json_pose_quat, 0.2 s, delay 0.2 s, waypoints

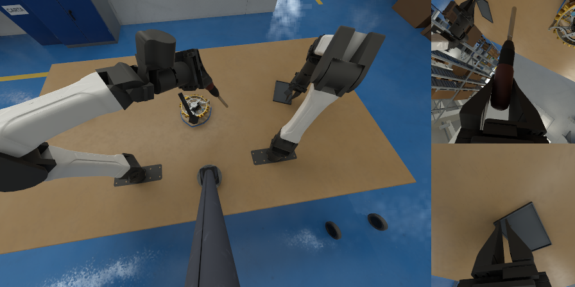R 321 -447 36, 1 -1 -100, 72 70 0, 10. L 276 -34 257, 64 -66 -39, 50 75 -43, 34. Camera -103 -9 621, 38 -6 -92, -15 -99 0
{"right": {"position": [0.321, -0.447, 0.036], "rotation": [0.004, 0.389, 0.921, -0.002], "gripper": 0.010}, "left": {"position": [0.276, -0.034, 0.257], "rotation": [0.441, 0.130, 0.825, -0.330], "gripper": 0.034}}

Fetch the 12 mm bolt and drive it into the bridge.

{"right": {"position": [0.311, -0.450, 0.038], "rotation": [0.002, 0.160, 0.987, -0.003]}, "left": {"position": [0.277, -0.034, 0.257], "rotation": [0.440, 0.131, 0.825, -0.329], "gripper": 0.024}}
